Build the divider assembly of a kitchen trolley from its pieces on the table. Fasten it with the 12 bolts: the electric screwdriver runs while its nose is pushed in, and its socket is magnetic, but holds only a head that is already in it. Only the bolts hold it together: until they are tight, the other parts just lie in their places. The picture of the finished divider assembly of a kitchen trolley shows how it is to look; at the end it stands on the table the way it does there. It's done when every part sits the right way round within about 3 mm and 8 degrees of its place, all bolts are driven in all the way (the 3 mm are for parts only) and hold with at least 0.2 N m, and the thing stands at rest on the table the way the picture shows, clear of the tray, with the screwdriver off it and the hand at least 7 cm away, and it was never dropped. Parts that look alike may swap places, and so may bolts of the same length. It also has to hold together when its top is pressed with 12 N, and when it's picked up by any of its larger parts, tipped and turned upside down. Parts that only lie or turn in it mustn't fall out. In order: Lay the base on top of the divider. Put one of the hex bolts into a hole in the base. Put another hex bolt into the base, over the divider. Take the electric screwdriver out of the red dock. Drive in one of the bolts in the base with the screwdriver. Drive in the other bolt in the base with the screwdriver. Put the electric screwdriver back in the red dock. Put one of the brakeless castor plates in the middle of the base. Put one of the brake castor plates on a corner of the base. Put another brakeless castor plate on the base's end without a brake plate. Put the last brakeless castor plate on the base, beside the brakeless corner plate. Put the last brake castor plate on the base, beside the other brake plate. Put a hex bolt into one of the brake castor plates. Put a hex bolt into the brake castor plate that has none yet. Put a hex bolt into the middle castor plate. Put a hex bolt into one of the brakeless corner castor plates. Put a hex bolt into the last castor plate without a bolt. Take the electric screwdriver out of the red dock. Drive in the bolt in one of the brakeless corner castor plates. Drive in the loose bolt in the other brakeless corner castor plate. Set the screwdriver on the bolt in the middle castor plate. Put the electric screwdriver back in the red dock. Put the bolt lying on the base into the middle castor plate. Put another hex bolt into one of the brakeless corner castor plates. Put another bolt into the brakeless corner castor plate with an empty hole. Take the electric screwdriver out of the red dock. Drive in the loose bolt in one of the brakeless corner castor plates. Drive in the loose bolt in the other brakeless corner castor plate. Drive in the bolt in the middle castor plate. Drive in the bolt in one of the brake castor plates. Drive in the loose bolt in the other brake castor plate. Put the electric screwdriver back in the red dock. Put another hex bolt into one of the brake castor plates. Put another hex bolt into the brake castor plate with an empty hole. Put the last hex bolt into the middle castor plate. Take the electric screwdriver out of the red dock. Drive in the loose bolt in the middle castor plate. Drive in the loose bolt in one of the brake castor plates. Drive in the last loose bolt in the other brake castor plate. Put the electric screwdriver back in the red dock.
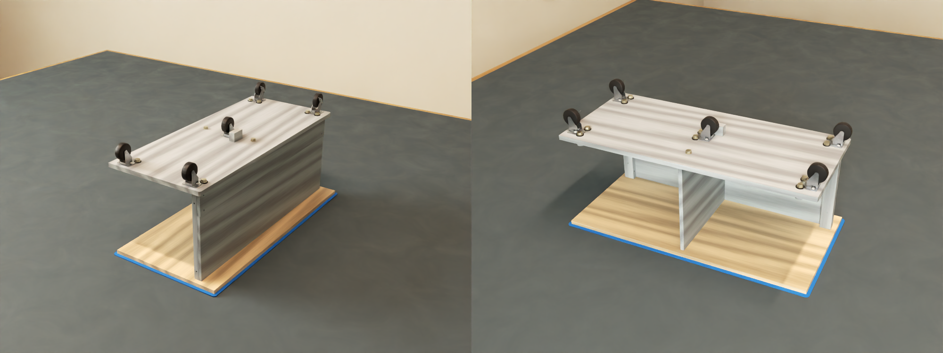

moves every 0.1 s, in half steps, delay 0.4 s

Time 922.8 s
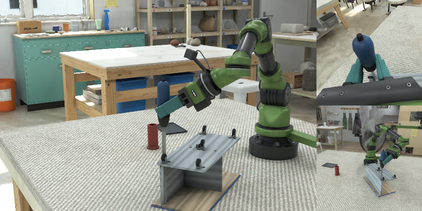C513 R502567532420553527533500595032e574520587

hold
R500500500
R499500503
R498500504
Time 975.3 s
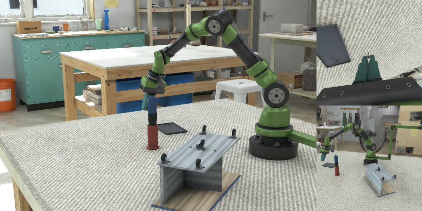C513 R484605699468594512414476454006e554516644

R487468401493486492500
R495472399494486490500
R501478398498488488500
R506484398500490488500
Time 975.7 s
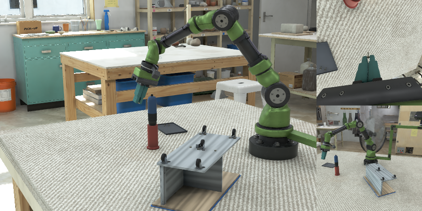C513 R478593679466594500420471448006e558512638

R513486398503490489500
R519490400507490489500
R525494403510492490500
R530496404511492491500
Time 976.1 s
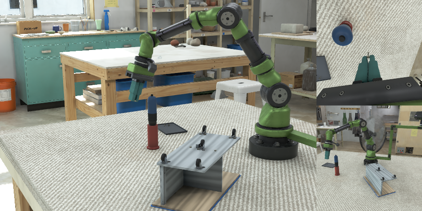C513 R476587656473596494423475441006e561510631

R535498408515492494500
R541498410520492498500
R545498414523494503500
R550498418523494508500
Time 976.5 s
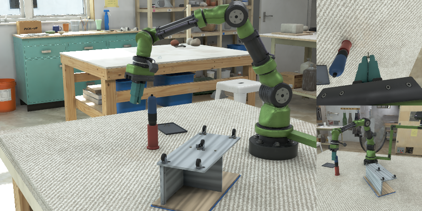C513 R480585634481598497426484435006e565509623

R554500421526494513500
R558498423529494518500
R561496429532492523500
R563496432532492528500
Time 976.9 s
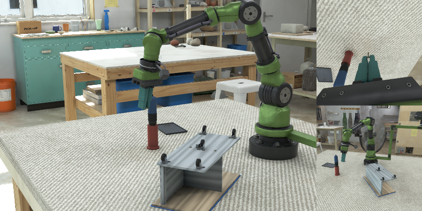C513 R489584614483598510430495429006e573506616

R566494435531492531500
R570492437531492531500
R571492439532492532500
R574494439530490532500e524512461
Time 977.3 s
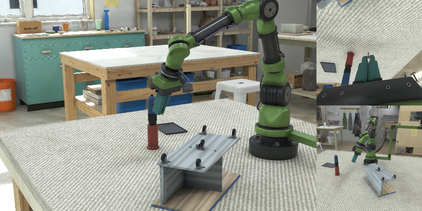C513 R501584597469590530434502425006e584504612

R574496439526488529500e514512464
R576500443521486525500e508514466
R580508443517484518500e504514470
R575518446505482501500
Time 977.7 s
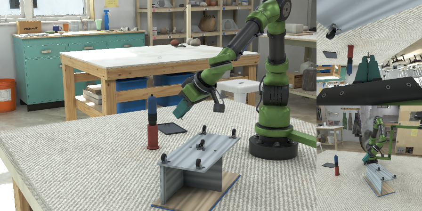C513 R516582583447570547438506422006e593504606

R561534454486480476500
R545544465472480456500
R524542482469486446500
R508536491469490446500
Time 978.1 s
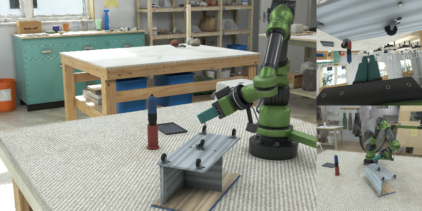C513 R534582569430550551446508416006e595507599

R500528496471492454500
R497520499477494465500
R497514499482496473500
R497510499489496481500
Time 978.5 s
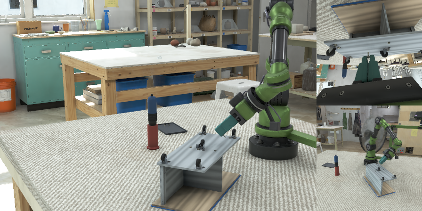C513 R544591562441574532460507409006e595504605

R498510501494498490500
R500510500
R501510502
hold
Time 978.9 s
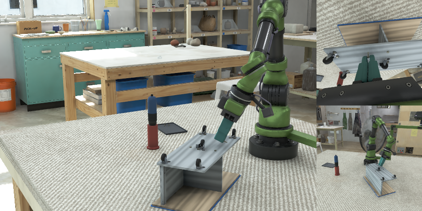C513 R544596561464592514465501406006e592502613

R500504500
R499502498500500500514
R500500500500500500506
hold
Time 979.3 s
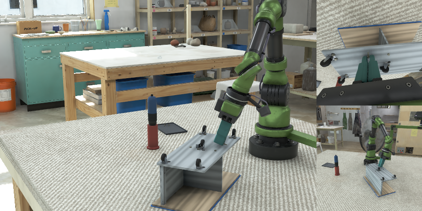C513 R543598561468594511466500406006e592502613

hold
hold
hold
hold
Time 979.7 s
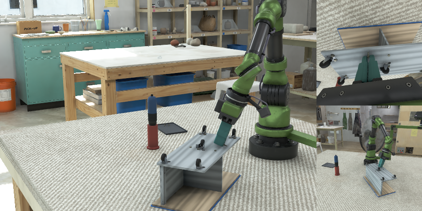C513 R543598561468594511466500406006e591502613

hold
hold
hold
hold
hold
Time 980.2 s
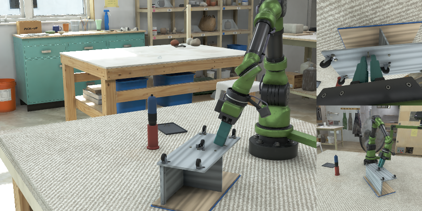C513 R543598561468594511466500406012e592502613

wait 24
R502500499501500497500
R502498499498502492500
R503498501495504482500
R504498500489508469500
R508498498482510457500
R510498497478510446500
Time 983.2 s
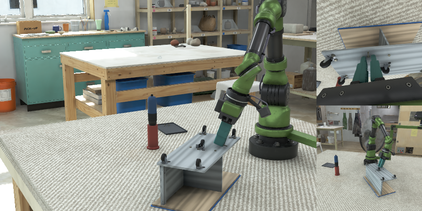C513 R544598561469594512466500406012e591502613

R509496495475510440500
R507494496472510440500
R507494496470508439500
R507494496470506439500e430524499
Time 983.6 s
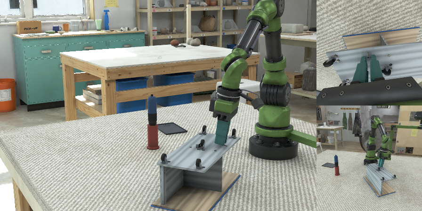C513 R545598561491599504461500408012e589502614

R505494497468504440500
R504496500468504440500
R504498500470504443500
R502500499474502450500
